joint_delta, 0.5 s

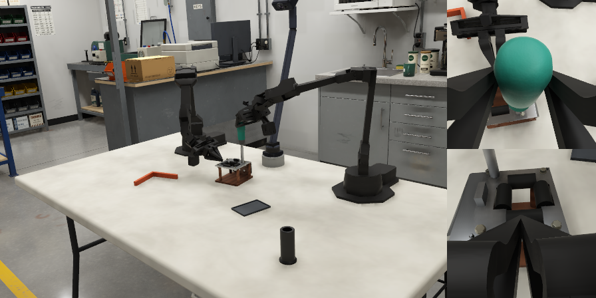R joints 45 16 122 95 46 -131, 271 -52 83, -14 87 -47, 99 16 0, 0. L joints 58 -4 109 44 38 120, 226 32 231, -2 -78 -62, -100 3 0, 34. Camera 1430 1217 632, -65 -70 -28, -72 69 -6

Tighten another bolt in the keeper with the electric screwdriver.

L498503487488508518490
